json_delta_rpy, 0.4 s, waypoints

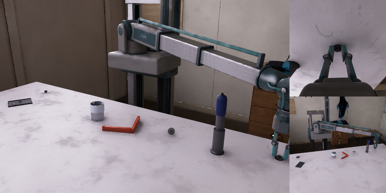R 459 895 23, 0 0 -100, 2 100 0, 22. Base. Camera 1387 972 515, -78 -53 -34, -56 83 0

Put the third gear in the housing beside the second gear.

{"arm": {"position": {"x": -0.3, "y": -0.1, "z": -0.1}, "grip": 0.00}}
